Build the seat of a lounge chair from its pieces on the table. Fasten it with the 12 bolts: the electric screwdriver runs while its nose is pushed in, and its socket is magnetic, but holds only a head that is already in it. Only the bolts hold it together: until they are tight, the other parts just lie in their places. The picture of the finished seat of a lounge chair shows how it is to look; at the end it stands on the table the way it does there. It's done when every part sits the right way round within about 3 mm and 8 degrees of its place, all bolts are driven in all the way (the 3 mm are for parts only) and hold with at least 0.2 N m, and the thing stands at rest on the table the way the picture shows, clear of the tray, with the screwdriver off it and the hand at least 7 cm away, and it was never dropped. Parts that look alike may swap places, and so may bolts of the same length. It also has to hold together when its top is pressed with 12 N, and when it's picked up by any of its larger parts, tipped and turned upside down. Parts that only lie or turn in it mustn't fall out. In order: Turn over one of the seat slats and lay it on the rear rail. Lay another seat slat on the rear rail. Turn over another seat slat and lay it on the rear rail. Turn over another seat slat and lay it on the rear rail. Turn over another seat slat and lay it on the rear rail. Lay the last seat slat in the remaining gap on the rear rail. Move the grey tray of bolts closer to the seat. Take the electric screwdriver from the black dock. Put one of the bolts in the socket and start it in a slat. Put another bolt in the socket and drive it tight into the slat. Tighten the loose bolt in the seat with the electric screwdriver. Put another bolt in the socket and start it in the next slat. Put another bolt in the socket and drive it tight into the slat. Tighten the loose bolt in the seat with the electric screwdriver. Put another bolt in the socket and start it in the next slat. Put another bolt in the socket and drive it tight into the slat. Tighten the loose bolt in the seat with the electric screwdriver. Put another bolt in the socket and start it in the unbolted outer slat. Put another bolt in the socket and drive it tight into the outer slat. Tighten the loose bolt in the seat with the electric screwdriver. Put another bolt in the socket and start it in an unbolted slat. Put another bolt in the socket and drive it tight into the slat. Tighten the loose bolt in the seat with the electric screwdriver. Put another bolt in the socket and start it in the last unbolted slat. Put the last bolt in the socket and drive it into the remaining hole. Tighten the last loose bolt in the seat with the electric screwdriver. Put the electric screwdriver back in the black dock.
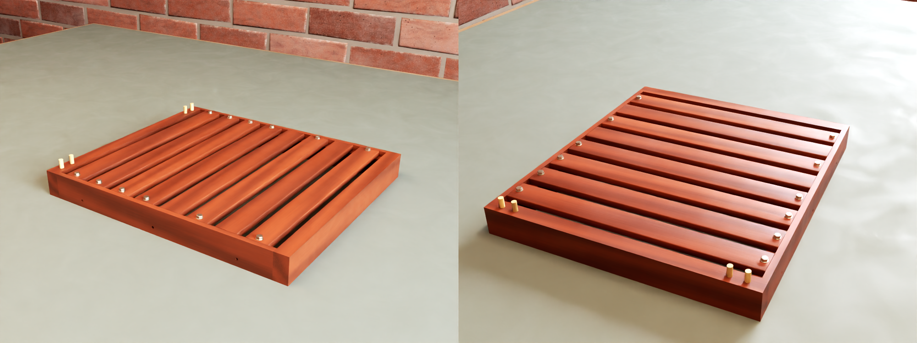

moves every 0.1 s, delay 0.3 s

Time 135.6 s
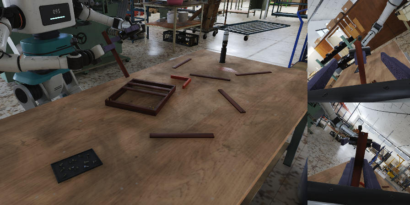C528 R450577542542500591578450464023e348571466 L454569561457500410422550537128e438573682

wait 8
L500500499500500500460
L499500497500500500460
L498500495500500499460
L496500492
L494500488500501500460
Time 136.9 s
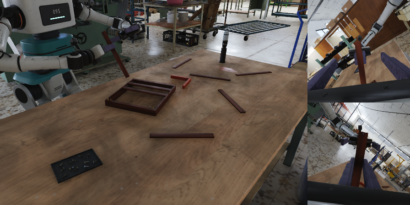C528 R450577542542500591578450464023e348571466 L453568561457500410421549537128e438573682

L493500485500500500460
L493500484500500500471
L492500485
L494500487
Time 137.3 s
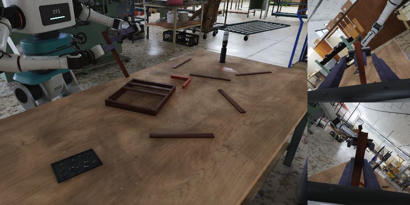C528 R450577542542500591578450464023e348571466 L452568557457500410422550538065e439574680

L496500491
L498500495
hold
hold
